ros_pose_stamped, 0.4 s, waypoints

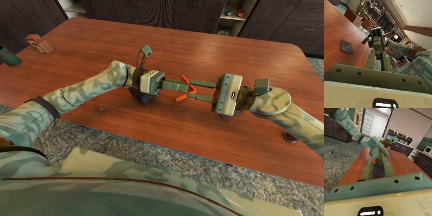R 411 -22 222, 1 100 -1, 85 0 53, 28. L 412 5 223, -1 -100 0, -85 0 53, 17. Base. Head 14 60. Camera 182 16 480, 48 12 -87, 24 -97 0
right_pose: {position: {x: 0.4109, y: -0.0221, z: 0.2223}, orientation: {x: -0.346, y: -0.619, z: -0.618, w: 0.340}}
right_gripper: {position: 0.0282}
left_pose: {position: {x: 0.4124, y: 0.0046, z: 0.2227}, orientation: {x: 0.618, y: -0.344, z: 0.340, w: 0.620}}
left_gripper: {position: 0.0170}
base: {forward: 0.0000, left: 0.0000, turn_left: 0.000}
head: {pan: 0.245, tilt: 1.052}

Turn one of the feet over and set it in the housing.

right_pose: {position: {x: 0.4109, y: -0.0217, z: 0.2224}, orientation: {x: -0.345, y: -0.619, z: -0.618, w: 0.340}}
left_pose: {position: {x: 0.4346, y: 0.0844, z: 0.1942}, orientation: {x: 0.738, y: -0.393, z: 0.252, w: 0.487}}
left_gripper: {position: 0.0135}
base: {forward: 0.0000, left: 0.0001, turn_left: 0.000}
